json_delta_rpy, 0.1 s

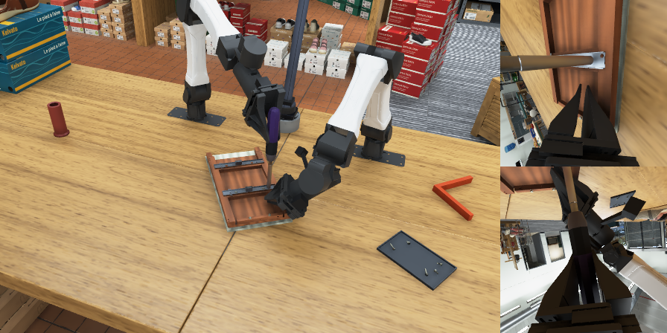R 370 60 183, 60 68 -41, -76 65 -1, 27. L 418 78 33, 17 -71 -69, -17 66 -73, 9. Camera 1211 289 725, -77 -26 -59, -34 94 3

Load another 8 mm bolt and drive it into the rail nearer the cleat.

{"right": {"position": {"x": 4.7, "y": 5.5, "z": 22.4}, "rotation": {"roll": 1.9, "pitch": -1.5, "yaw": -0.1}, "grip": 0.22}, "left": {"grip": 0.12}}
